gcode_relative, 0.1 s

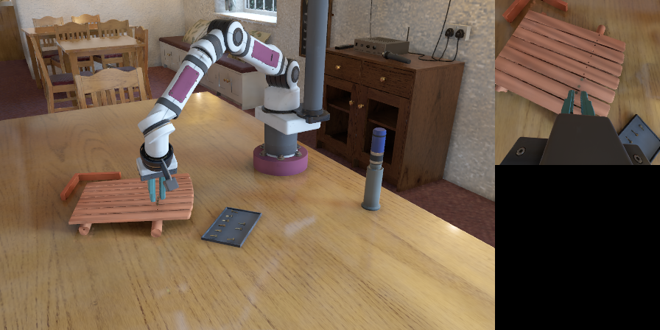R 431 127 64, -7 -48 -87, -100 7 4, 12. Camera 664 1038 550, -43 -81 -41, -88 47 -1

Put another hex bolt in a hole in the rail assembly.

G91 G1 X-5.5 Y4.2 Z4.0 A-0.3 B2.7 C6.6 S15.0
